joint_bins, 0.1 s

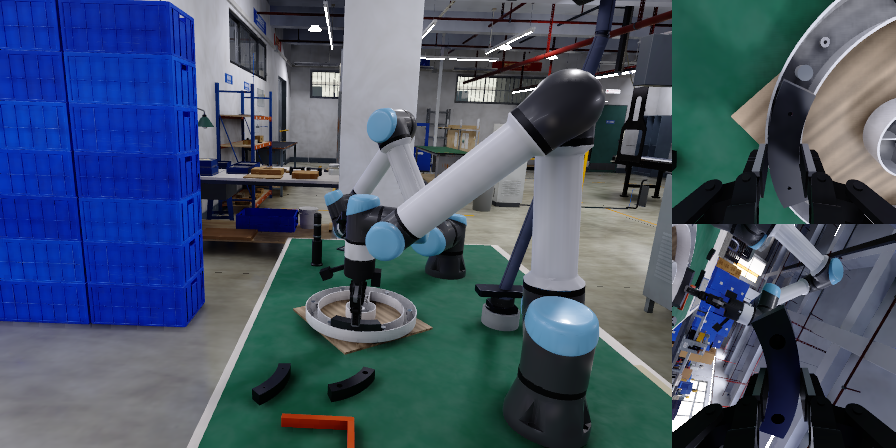R joints -37 29 116 29 50 -138, 407 -324 208, -16 93 34, -45 -38 81, 27. L joints 21 5 128 133 90 -167, 414 144 79, 1 0 -100, -14 -99 0, 28. Camera 462 1150 542, 1 -97 -23, -100 -2 3

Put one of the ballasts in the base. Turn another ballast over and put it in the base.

128 128 128 128 128 128 0 128 129 129 130 128 128 1
